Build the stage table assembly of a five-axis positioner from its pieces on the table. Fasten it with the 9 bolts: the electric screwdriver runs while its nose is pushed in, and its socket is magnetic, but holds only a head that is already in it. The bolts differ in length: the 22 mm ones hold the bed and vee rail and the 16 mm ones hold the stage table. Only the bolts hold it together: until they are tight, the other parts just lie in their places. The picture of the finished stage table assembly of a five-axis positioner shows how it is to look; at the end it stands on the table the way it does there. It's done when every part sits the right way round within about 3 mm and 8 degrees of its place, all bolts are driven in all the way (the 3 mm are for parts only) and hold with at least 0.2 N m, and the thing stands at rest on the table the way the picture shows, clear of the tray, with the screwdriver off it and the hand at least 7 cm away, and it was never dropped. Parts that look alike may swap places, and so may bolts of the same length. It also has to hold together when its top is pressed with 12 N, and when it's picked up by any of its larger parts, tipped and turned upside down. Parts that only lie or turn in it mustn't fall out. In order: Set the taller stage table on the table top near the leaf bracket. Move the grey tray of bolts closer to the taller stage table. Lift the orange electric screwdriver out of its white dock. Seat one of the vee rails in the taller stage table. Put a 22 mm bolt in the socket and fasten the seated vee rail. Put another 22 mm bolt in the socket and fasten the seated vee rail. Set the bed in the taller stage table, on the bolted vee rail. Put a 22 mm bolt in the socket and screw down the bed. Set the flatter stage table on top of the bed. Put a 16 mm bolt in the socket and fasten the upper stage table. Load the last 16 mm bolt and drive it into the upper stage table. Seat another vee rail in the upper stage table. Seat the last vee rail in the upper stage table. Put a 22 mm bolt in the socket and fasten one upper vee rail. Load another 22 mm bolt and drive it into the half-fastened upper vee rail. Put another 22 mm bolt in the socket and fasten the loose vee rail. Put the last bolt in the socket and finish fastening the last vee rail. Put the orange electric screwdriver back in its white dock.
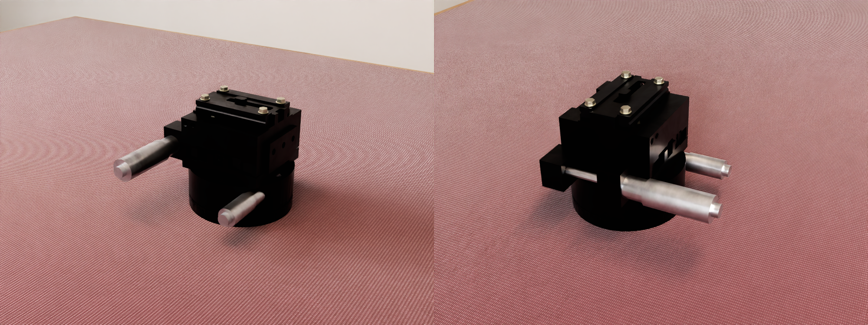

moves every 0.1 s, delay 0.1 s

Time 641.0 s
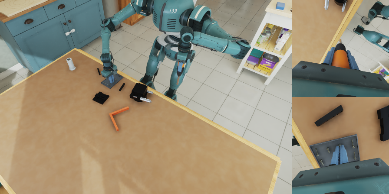C551 R439759494505600495440499420003e431689569 L550690456501600500531500595035e623656455

R505476497491501490500 L456496513
R510474496485503484500 L451496516e449491485
R514476496479503478500 L448496517500499500500e447487489
R516477495475504474500 L447496517
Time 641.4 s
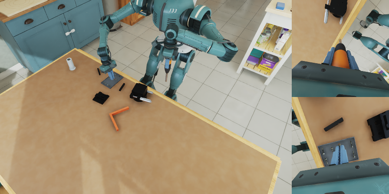C551 R443748492526593474437496423003e427689581 L527688462502600500531499595035e598653447

R517478495475504473500 L448495518e448484498
R517477493474503473500 L449494518
R517479494474503473500 L449495517e450487506
R516480495475503472500 L448495517500499501500
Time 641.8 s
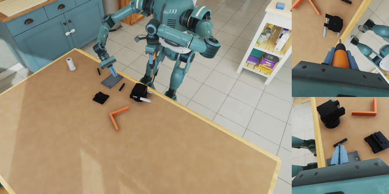C551 R450739490553565446432494427003e428694592 L507687469502600500531499595035e580648446

R516479494476503472500 L449494516
R517481494477502474500 L450494516
R516484493481502478500 L450496516
R515487492485501484500 L451497515
